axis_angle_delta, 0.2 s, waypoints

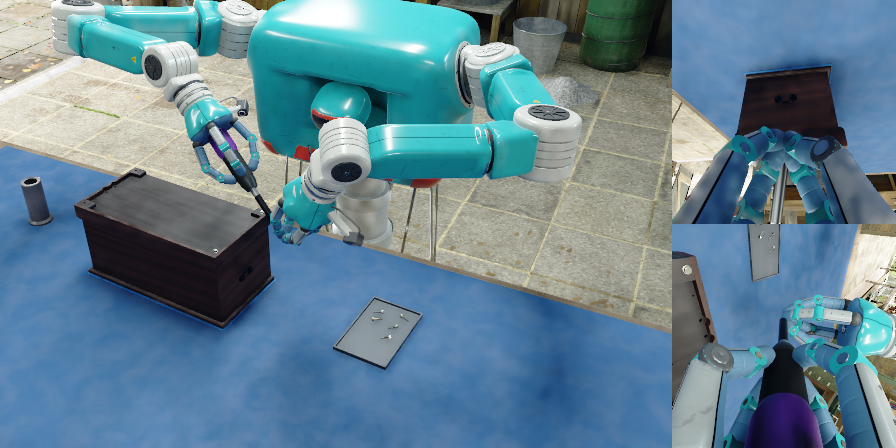R 452 -22 260, 26 74 -62, 68 31 66, 22, tips 0 -18 122, 18 0 122, 0 17 123, -18 0 122. L 485 79 190, -11 -51 -86, 81 45 -37, 0, tips 0 5 124, 7 0 124, 0 -5 124, -6 0 124. Base. Camera 1286 546 837, -75 -36 -56, -43 90 0

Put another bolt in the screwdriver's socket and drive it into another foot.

right position: 0.1 0.6 0.6; rotation: -0.45 -0.65 0.61 18.9; gripper: 0.7; thumb: 0.0 2.3 -1.5; index: -3.4 -0.4 -2.5; middle: 0.1 -3.3 -2.4; ring: 3.4 -0.4 -2.6
left position: 0.0 0.0 0.0; rotation: -0.97 -0.07 -0.25 0.1; thumb: 0.0 -1.8 -1.1; index: -2.4 0.0 -1.6; middle: 0.0 2.3 -1.6; ring: 2.3 0.0 -1.6
base: 0.0 0.0 0.0
